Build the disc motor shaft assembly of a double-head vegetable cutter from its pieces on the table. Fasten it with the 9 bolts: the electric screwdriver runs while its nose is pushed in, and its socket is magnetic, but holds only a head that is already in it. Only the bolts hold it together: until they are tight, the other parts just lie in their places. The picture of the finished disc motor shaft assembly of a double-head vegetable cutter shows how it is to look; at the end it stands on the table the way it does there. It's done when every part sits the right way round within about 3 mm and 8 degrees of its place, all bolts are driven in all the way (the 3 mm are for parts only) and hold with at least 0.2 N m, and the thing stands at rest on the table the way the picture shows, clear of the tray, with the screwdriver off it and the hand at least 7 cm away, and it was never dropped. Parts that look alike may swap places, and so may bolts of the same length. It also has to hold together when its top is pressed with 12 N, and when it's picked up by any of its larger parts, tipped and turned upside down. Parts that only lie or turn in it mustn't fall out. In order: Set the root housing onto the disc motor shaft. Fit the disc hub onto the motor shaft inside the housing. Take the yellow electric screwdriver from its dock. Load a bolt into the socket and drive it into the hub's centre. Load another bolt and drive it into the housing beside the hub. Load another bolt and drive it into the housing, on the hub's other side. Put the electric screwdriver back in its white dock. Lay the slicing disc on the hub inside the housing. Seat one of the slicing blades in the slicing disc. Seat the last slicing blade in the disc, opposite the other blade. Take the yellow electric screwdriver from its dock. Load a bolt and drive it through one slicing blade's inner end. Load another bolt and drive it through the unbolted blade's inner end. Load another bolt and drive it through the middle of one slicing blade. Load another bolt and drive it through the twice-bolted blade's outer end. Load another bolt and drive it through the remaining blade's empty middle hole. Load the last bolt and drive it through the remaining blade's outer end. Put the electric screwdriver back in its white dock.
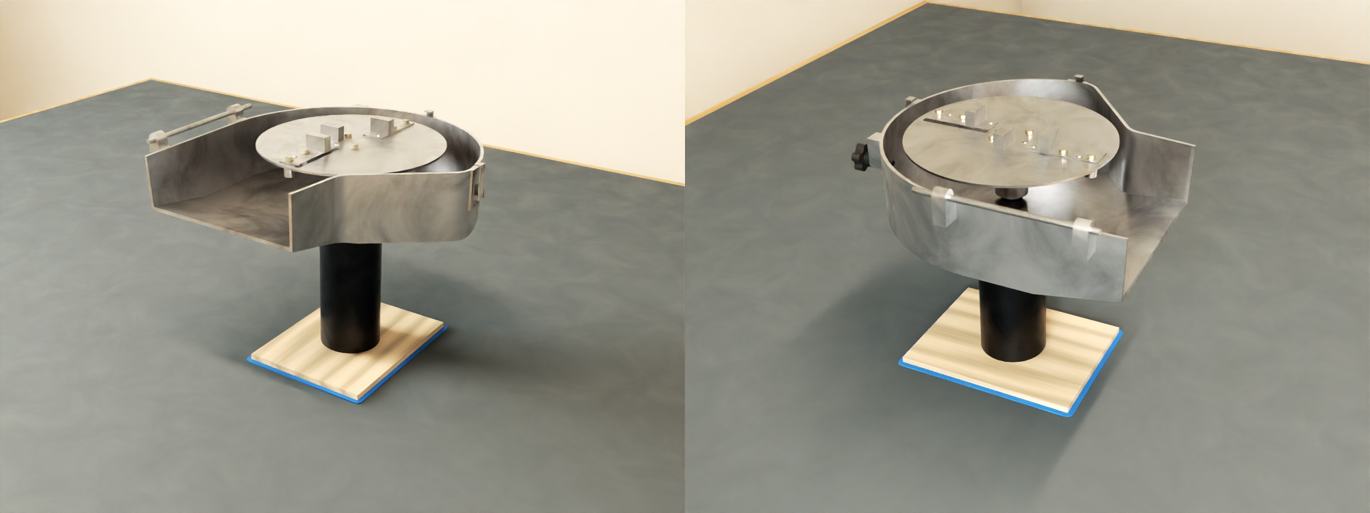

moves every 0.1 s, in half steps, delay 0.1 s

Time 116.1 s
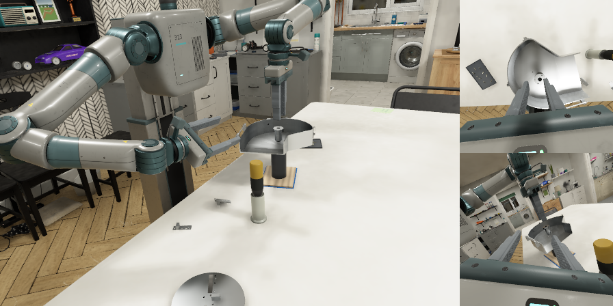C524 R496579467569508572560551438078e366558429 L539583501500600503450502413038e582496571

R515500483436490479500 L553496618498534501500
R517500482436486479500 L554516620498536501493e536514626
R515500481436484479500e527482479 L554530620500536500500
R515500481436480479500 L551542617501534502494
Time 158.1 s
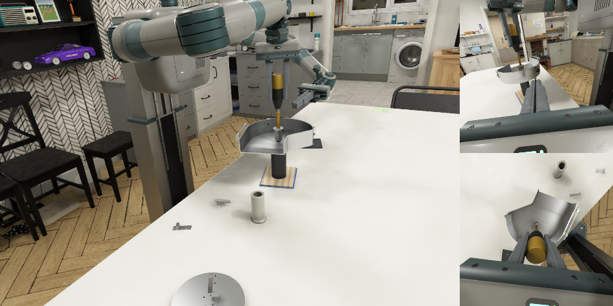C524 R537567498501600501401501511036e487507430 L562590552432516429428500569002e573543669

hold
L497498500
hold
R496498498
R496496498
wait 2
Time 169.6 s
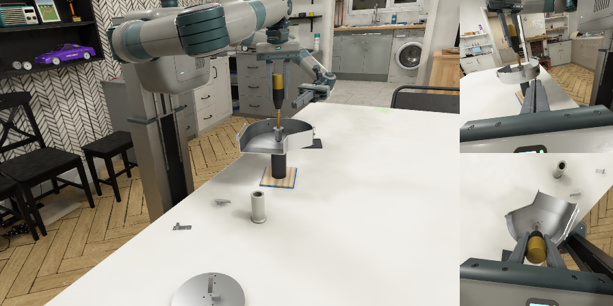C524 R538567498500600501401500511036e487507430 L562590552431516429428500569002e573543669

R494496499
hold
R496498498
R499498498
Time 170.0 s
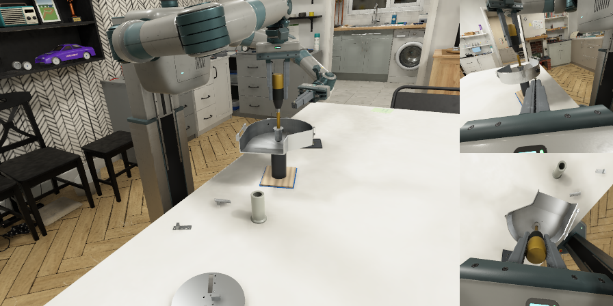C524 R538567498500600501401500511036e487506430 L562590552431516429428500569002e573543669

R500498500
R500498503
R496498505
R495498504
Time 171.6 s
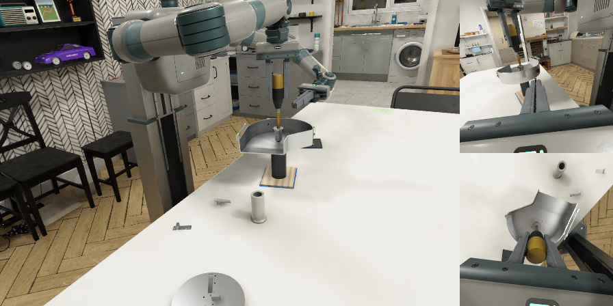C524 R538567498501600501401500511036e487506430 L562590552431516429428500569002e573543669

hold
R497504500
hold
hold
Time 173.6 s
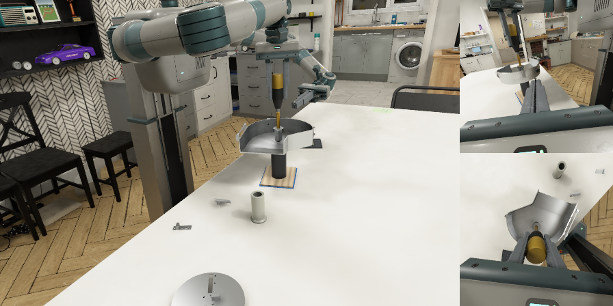C524 R537567498500600501401500511036e487506430 L562590552431516429428500569002e573543669

R502496499
R501498504
hold
R494498502
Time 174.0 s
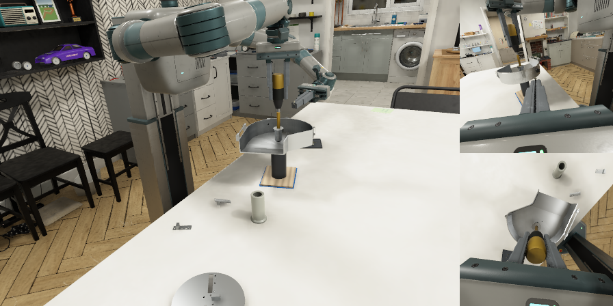C524 R538567498500600501401500511036e487506430 L562590552431516429428500569002e573543669

hold
R492496496
R496498495
R499498496
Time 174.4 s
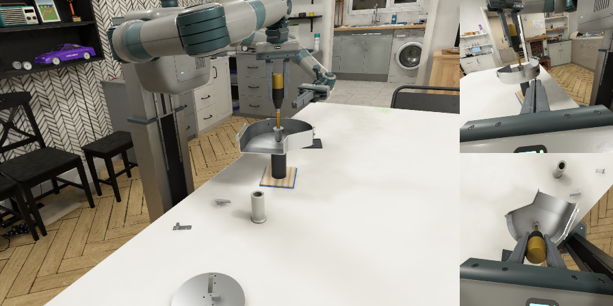C524 R537567498500600501401500511036e487507430 L562590552431516429428500569002e573543669

R500498500
hold
R497498502
R497498502
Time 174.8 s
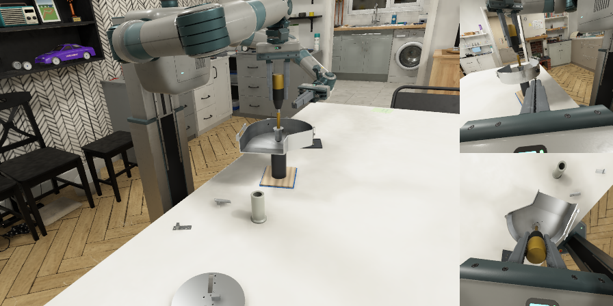C524 R538567498500600501401500511036e487507430 L562590552431516429428500569002e573543669

R497500502
hold
hold
hold
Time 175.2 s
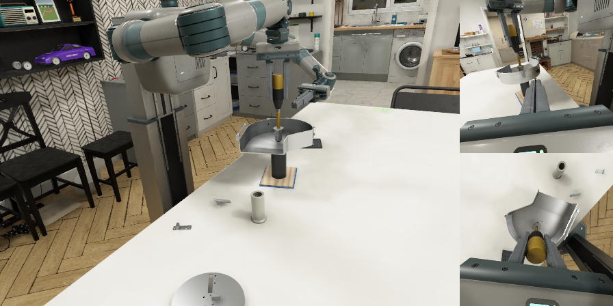C524 R538567498500600500401500511036e487507430 L562590552431516429428500569002e573543669

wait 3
R497498500
hold
R496496501
R493496500
hold
R495496496
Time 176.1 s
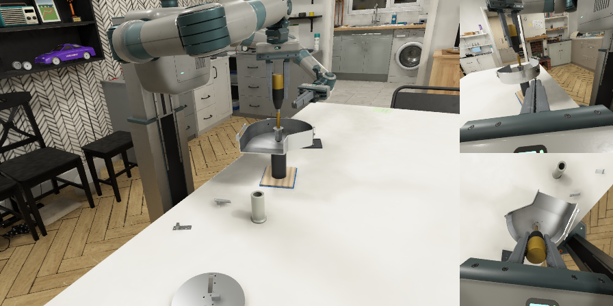C524 R537567498500600501401500511036e487507430 L562590552431516429428500569002e573543669

R499496496
R503498498
R504498502
R499498506
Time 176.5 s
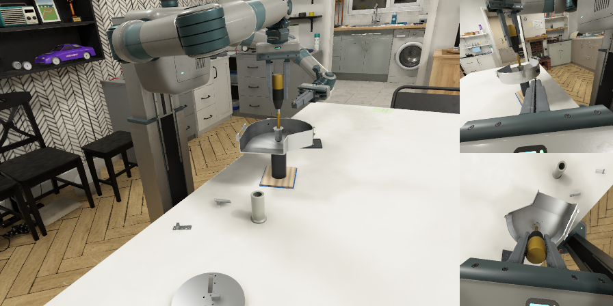C524 R538567498500600501401500511036e487507430 L562590552431516429428500569002e573543669

R496498505
R492498503
R492498499
R495498496
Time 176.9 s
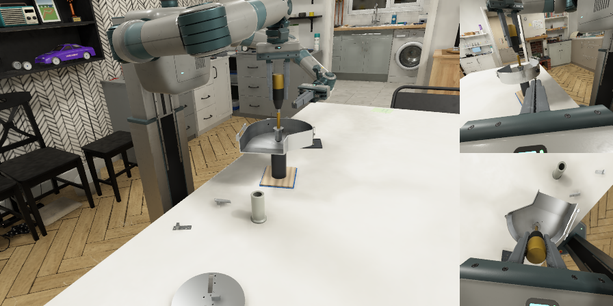C524 R538567498500600500401500511036e487506430 L562590552431516429428500569002e573543669

hold
R500498497
R501498502
R498498504
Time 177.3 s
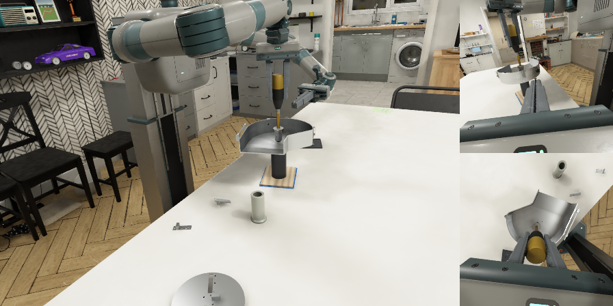C524 R538567498500600501401500511036e487507430 L562590552431516429428500569002e573543669

Re501494502
R492498503
R493498498
R495498496
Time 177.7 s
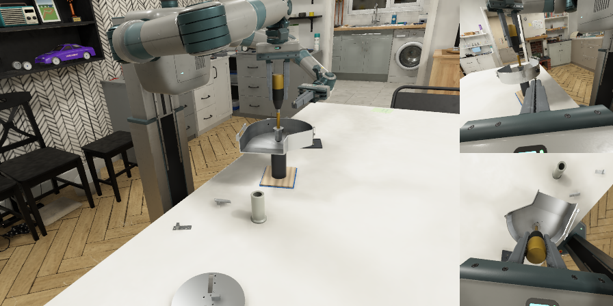C524 R538567498500600500401500511036e487506430 L562590552431516429428500569002e573543669

R498496497
R500496497
R501496502
R498496504
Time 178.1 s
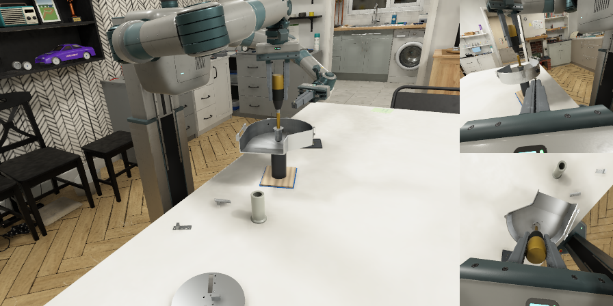C524 R538567498500600501401500511036e486506430 L562590552431516429428500569002e573543669

hold
R496496501
R494498499
R496500498
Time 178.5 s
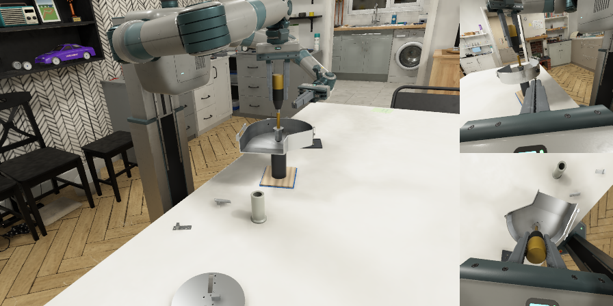C524 R538567498500600500401500511036e487506430 L562590552431516429428500569002e573543669

hold
R497500500
hold
hold
hold
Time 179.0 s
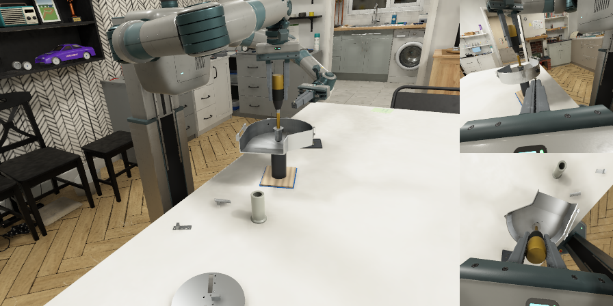C524 R538567498500600501401500511036e487506430 L562590552431516429428500569002e573543669

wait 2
R497504500
R497506500
R497512500
R497514500
R497516500
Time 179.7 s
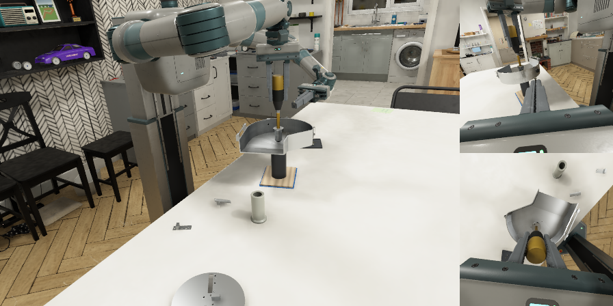C524 R538568498500600501401500511036e487507430 L562590552431516429428500569002e573543669

R498510501
hold
hold
hold
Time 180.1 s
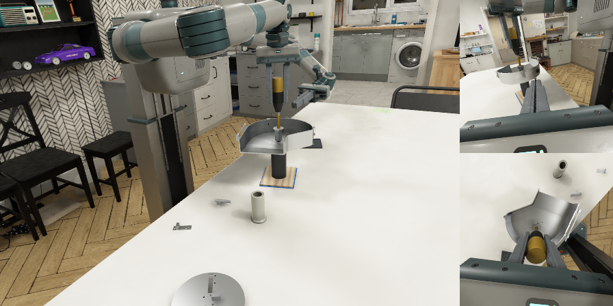C524 R538570498500600500401500511036e487508430 L561590552431516429428500569002e573543669

R496506501
hold
hold
hold
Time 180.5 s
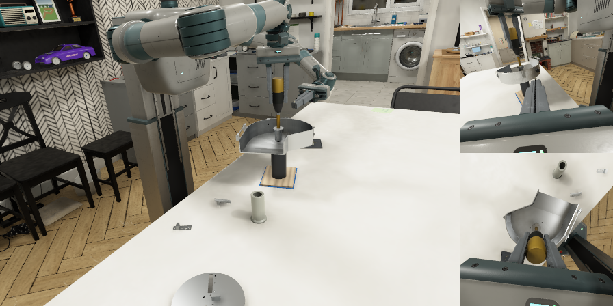C524 R538570498500600500401500511036e487508430 L562590552431516429428500569002e573544669

hold
hold
hold
hold
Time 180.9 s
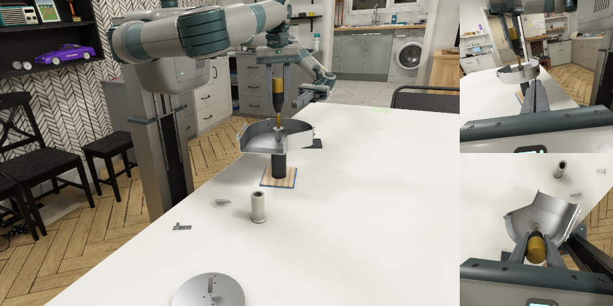C524 R538570498500600500401500511036e487508430 L562590552431516429428500569002e573544669

hold
hold
hold
hold
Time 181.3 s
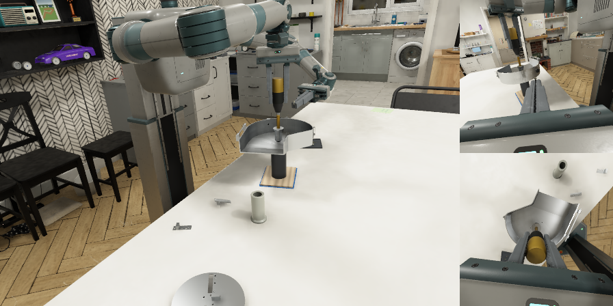C524 R538570498500600500401500511036e487508430 L562590552431516429428500569002e573544669

hold
R497506500
hold
hold
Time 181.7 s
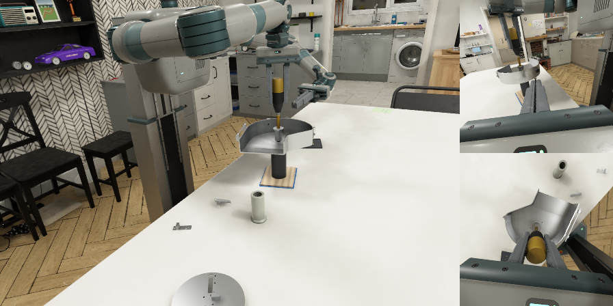C524 R538570498500600500401500511036e487508430 L562590552431516429428500569002e573544669

hold
hold
hold
hold
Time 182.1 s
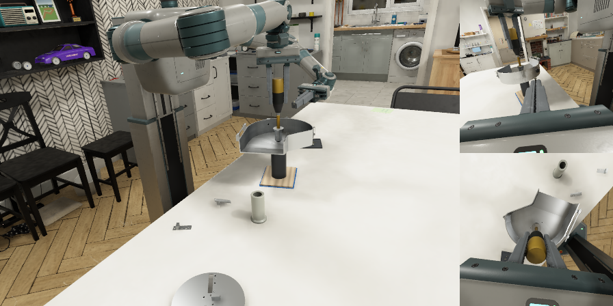C524 R538570498500600500401500511036e487508430 L562590552431516429428500569002e573544669

hold
hold
hold
R497504502
